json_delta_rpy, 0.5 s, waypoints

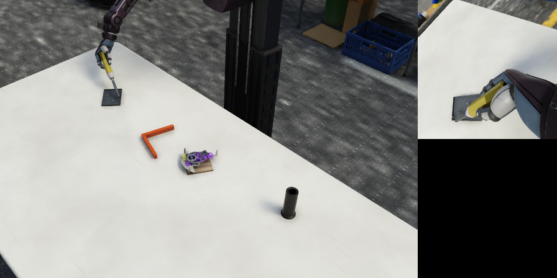R 478 -280 94, 25 83 -50, 54 -55 -64, 21, tips 10 13 104, 20 45 105, 6 48 105, -8 36 47, -18 35 42. Base. Camera 1091 1340 1164, -44 -61 -66, -81 58 1

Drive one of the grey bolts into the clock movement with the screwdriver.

{"arm": {"position": {"x": 19.2, "y": 5.9, "z": 19.9}, "rotation": {"roll": -6.1, "pitch": -4.6, "yaw": 9.4}, "grip": 0.08, "thumb": {"thumb_x": 4.0, "thumb_y": 12.1, "thumb_z": -1.9}, "index": {"index_x": -0.7, "index_y": -4.8, "index_z": -1.3}, "middle": {"middle_x": -1.2, "middle_y": -8.9, "middle_z": -4.3}, "ring": {"ring_x": 0.0, "ring_y": -0.1, "ring_z": -0.2}, "little": {"little_x": 0.4, "little_y": -0.7, "little_z": 0.8}}}
